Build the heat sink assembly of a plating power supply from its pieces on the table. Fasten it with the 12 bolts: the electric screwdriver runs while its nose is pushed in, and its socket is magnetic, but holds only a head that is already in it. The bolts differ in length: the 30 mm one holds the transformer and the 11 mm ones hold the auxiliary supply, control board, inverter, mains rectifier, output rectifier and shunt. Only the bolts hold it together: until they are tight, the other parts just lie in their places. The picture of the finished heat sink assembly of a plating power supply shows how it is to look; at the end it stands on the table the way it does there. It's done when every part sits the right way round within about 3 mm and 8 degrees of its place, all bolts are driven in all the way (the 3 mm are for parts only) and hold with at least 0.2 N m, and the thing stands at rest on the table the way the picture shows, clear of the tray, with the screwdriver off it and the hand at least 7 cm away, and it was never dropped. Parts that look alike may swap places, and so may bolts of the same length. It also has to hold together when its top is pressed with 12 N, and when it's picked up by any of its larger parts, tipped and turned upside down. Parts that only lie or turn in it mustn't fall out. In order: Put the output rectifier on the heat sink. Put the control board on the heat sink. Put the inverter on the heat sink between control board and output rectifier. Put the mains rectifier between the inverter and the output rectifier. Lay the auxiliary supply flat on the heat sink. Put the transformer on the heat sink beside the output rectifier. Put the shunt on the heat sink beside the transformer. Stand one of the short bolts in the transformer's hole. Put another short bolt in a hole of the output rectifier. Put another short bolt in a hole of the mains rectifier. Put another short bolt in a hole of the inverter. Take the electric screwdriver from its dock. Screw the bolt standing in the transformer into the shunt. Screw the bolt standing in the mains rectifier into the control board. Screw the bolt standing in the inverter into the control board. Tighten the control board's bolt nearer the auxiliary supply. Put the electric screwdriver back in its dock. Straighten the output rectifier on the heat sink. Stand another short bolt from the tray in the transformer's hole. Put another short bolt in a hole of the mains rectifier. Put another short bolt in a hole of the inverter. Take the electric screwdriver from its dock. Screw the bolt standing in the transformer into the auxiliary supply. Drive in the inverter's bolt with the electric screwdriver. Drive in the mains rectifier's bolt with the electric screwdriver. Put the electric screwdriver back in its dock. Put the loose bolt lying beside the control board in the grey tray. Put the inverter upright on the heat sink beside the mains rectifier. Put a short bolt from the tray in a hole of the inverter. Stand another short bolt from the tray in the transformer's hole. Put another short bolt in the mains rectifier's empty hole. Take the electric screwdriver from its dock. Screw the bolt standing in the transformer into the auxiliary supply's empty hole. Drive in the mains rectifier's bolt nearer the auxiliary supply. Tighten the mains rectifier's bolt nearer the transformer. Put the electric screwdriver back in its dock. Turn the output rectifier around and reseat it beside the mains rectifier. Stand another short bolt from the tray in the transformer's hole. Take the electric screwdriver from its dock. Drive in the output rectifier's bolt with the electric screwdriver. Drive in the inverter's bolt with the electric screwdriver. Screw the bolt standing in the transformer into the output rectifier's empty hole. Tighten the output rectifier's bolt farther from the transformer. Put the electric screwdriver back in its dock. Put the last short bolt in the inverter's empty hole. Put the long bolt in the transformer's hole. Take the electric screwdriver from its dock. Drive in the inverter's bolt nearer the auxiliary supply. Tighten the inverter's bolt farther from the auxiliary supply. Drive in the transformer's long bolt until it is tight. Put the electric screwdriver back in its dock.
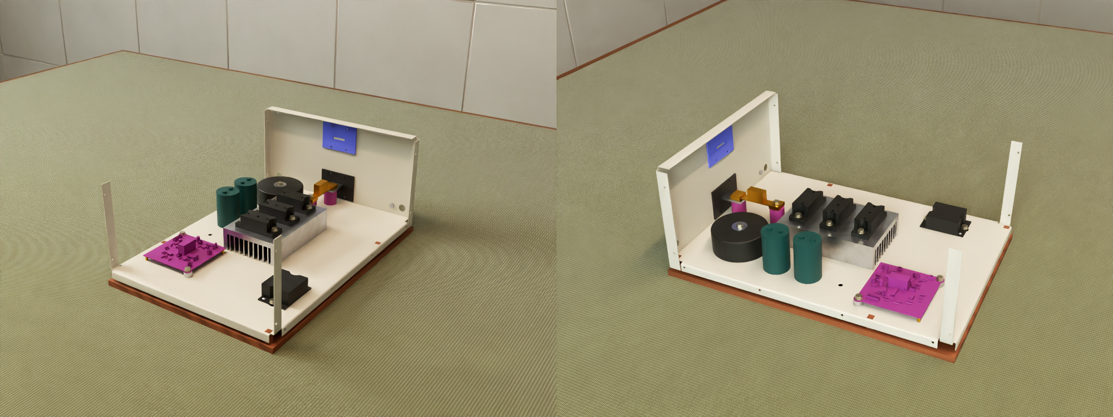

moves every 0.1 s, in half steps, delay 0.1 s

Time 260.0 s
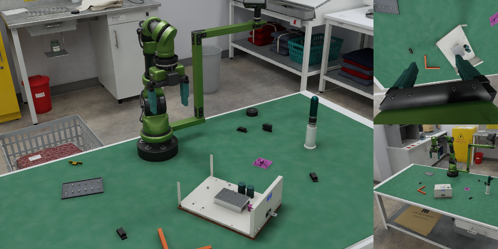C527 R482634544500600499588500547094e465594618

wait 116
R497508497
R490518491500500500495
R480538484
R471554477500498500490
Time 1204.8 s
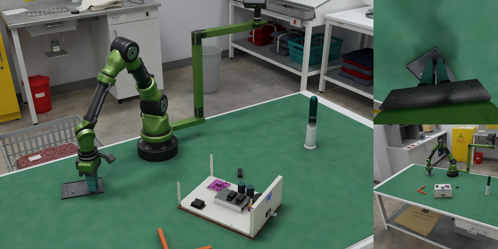C527 R408722566499600500486499401011e445603596

R502490501
R500484500
R500478500
R502466499
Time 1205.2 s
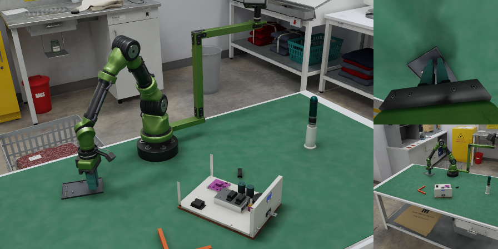C527 R409720566499600500486499401011e446602598

R507452496500500500506
R512432493
R517418491
R529418488
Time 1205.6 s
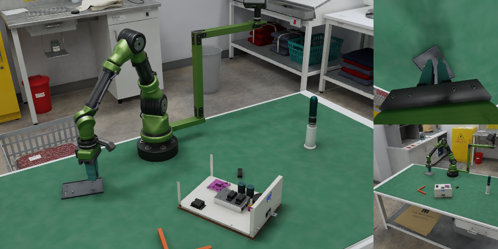C527 R411707565499600499486499401017e450598604

R544428484502500499506
R565446480
R582464477500500500506
R596478481
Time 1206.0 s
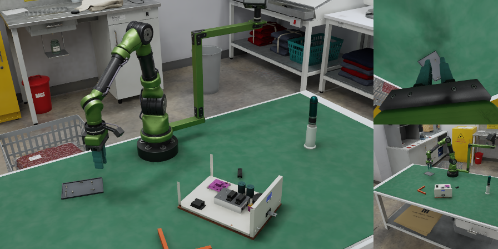C527 R422693561499600500486500401029e456594615

R603486485500500500507
R603494489
R603498491501498498506
R604500496
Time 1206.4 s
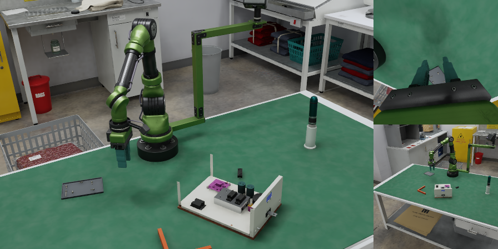C527 R443691558498600500486499401042e460593622

R602500499501500498506
R601500505
R602500510500500500506
R602500516
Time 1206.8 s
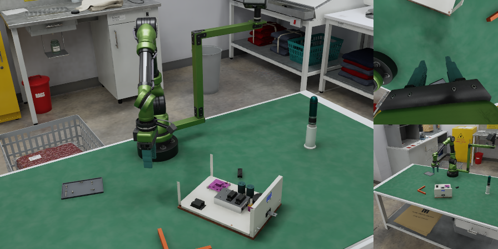C527 R465691558499600500486500401054e462593624

R601500520501500498505
R599500524
R600500528501498498505
R600500530
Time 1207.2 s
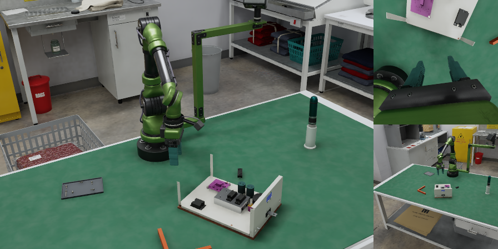C527 R487691563499600500487500401064e464593625

R599500532
R596500535
R590498540
R587500545
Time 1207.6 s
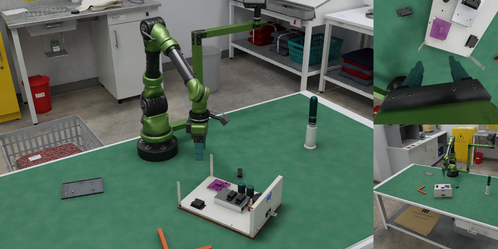C527 R508691570499600500487500401064e467593623

R585502551
R585508551
R587512545
R589520529e542514458
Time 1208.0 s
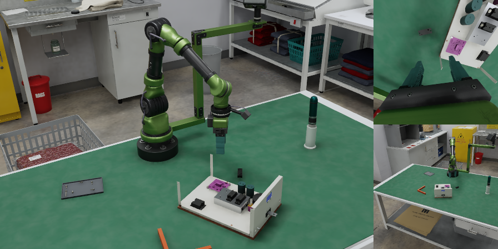C527 R527692581499600500487500401064e472594621

R588528512
R575544500
R559562499
R541574496
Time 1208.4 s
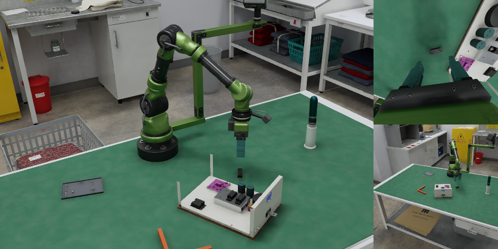C527 R544699583499600501487500401064e483598611

R528578496
R516564496
R509542498
R504520499
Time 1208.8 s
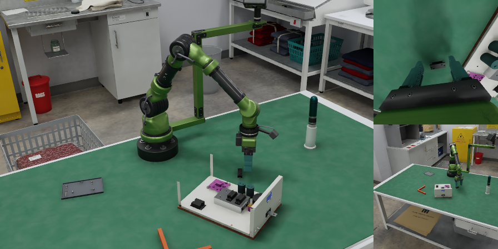C527 R549714583499600501487501401064e494605603

R502508499
hold
hold
hold
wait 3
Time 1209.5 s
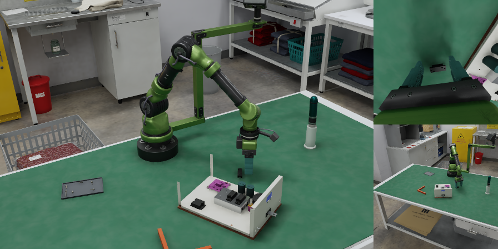C527 R550716583500600500487500401064e495606602

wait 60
R500500500500500500496
R498500501501500502500
R496500501500500508500
R494500500502498515506
R489498501502498521500
R489498501503500526500
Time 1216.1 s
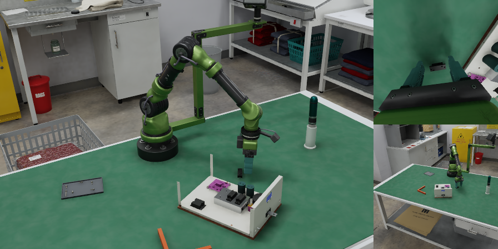C527 R549716583494600501488500401060e497607602

R489498503503500530500
R487498502505500533500
R487498502503500532500
R487498500503500532500
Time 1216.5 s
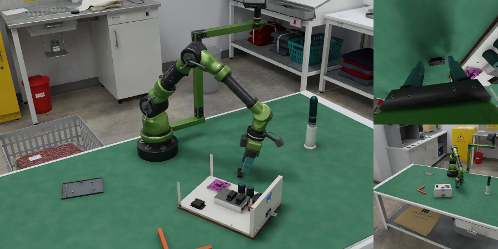C527 R546715583473596504488501401060e504612602

R487498502503498530500
R487498500504498528500
R489498501503500526500
R491498502502500520500
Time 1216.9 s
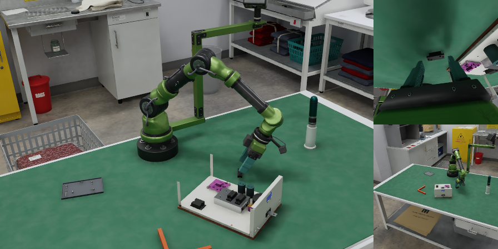C527 R544715583452588506489500401060e511619601

R494498500502500513500
hold
R500500500499500502500
hold
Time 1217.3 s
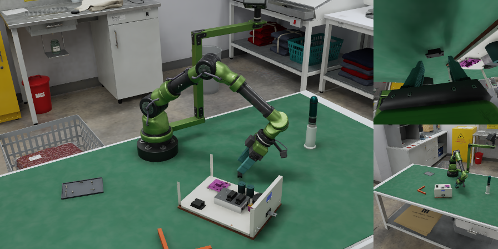C527 R542715584443582507489501401060e515622601

hold
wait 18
R500504500
R500512500
R500522500
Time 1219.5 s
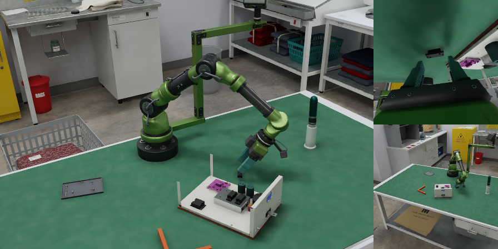C527 R542715584443582507489500401060e515622601

R498528499e506516487
R498528499
R500520500
R502512501
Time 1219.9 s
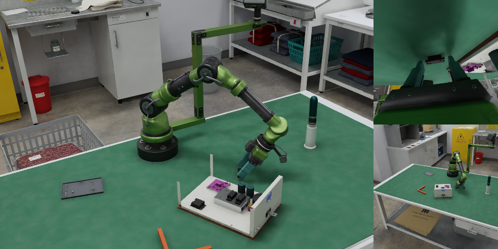C527 R542720583443582507489500401060e516625599

hold
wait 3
R500500500500500500497
hold
hold
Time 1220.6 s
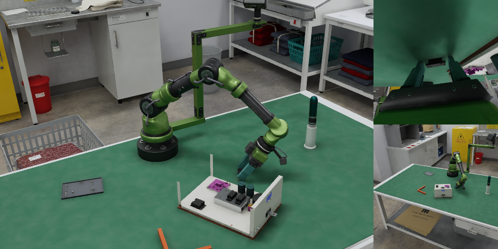C527 R542722583443582507489500401060e517626599

hold
R500500500500500500497
hold
R500500500500500500497
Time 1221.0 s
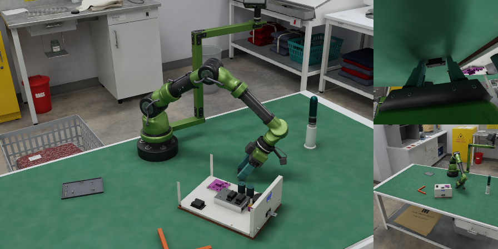C527 R542722583443582507489500401054e517626599

hold
R500500500500500500497
hold
R500500500500500500497
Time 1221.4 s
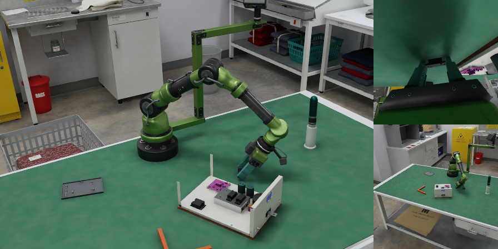C527 R542722583443582507489500401047e517626599

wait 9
R500496500
R500492500
R501488498501498498500
R501486498504494493500
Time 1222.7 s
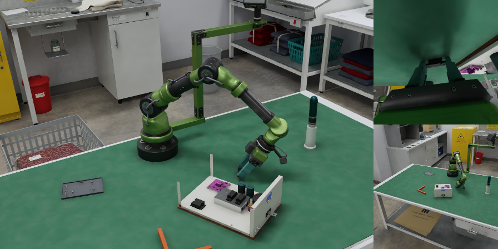C527 R542721583443582507489500401047e517626599

R501488498507490485500
R498494499509486478500
R499498498512484474500
R501502498513482471500
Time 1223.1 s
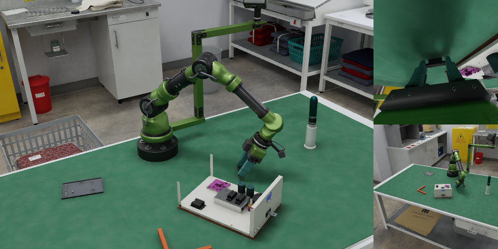C527 R542719583453588507498507400047e512620599

R501502498513482471500
R501502498513480471500
R501500498513480471500
R500500500513482471500
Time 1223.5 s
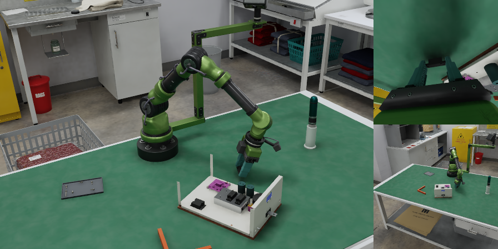C527 R542719583472595510515515402047e503614597

R500502500513482471500
R502502501514480469500
R502500501514480469500
R500498500513482471500e452496471
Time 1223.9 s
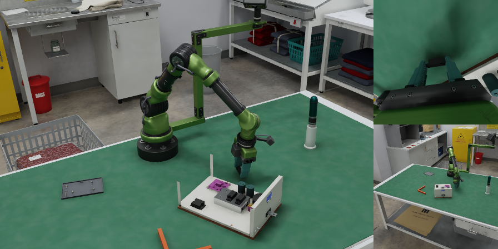C527 R543719583492598517532519407047e494611593

R500500500513482471500
R500500500513480471500
R500500500513480471500
R499498502513482471500
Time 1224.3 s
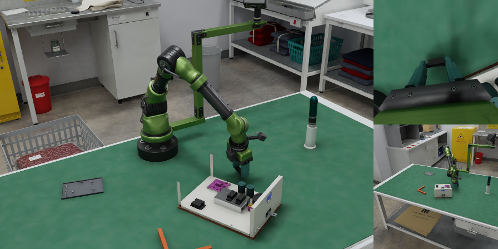C527 R543719583511596527549518415047e484610587

R499498502515482471500
R499498502515480471500
R498498499513480471500
R498496499513480471500
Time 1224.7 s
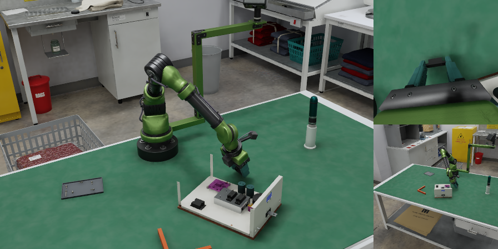C527 R542718583526588539564514425047e474614579

R498496501513482471500
R498496501513482471500
R497500503512482472500e451552460
R498504501509486478500
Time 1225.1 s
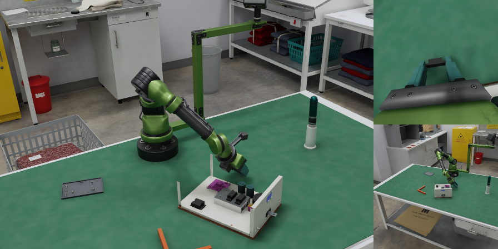C527 R542717583538577551576505435047e463622571

R498508501507490485500
R498512501505494491500
R499514502
R500512500
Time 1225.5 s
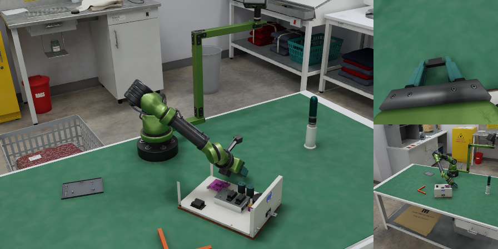C527 R541719583542571557580500441047e458630565

hold
hold
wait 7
R500502500
hold
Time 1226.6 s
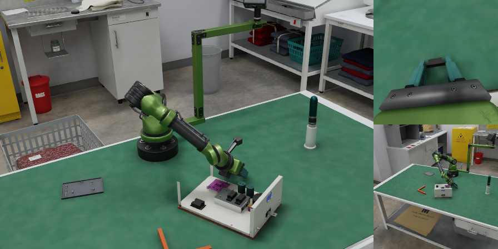C527 R541721583542571557580500441047e458631565

R500500500
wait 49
R500500500500500500513
hold
hold
hold
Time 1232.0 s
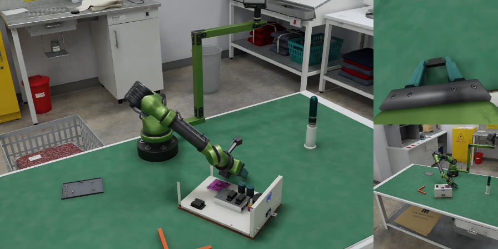C527 R541721583542571557580500441047e458632564

hold
hold
R500498500
R500492500
R501486498
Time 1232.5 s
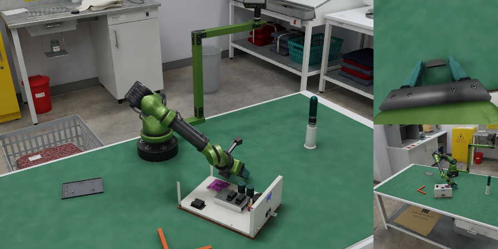C527 R541721583542571557580500441060e458631565

R501482498
R500484500495500503500
R499490502492500506500
R501496502486500511500
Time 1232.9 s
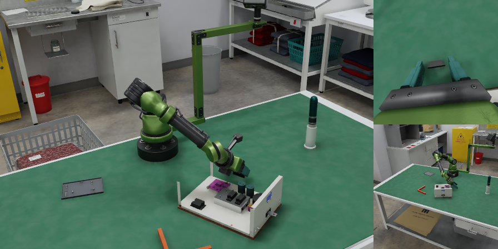C527 R541717583542572556580499440060e458628566

R502500501479500515500
R502502501476500518500
R502502501475500520500
R502500501475500520500
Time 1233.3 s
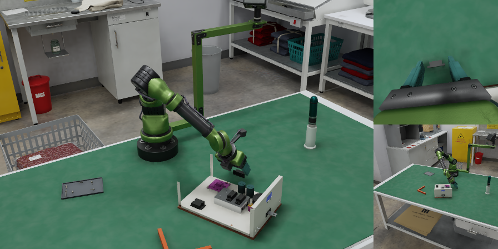C527 R541717584534582545580499441060e464620573

R500500500473500519500
R500500500473500519500
R500498500473500519500
R501498502473500519500e540476548
